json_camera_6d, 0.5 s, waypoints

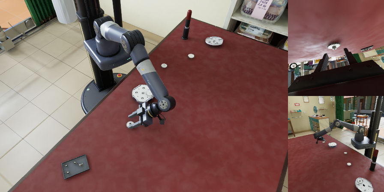R -66 131 1082, -77 43 48, 5 78 -62, 53. Base. Camera 966, 0 -62 -78
{"arm": {"position": [-0.066, 0.131, 1.082], "rotation": [0.640, 0.456, 0.619, 0.048, 0.779, -0.625], "gripper": 0.053}, "base": [0.000, 0.000, 0.000]}

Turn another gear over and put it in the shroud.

{"arm": {"position": [-0.068, 0.145, 1.098], "rotation": [0.641, 0.456, 0.618, 0.049, 0.779, -0.625], "gripper": 0.053}, "base": [0.000, 0.000, 0.000]}
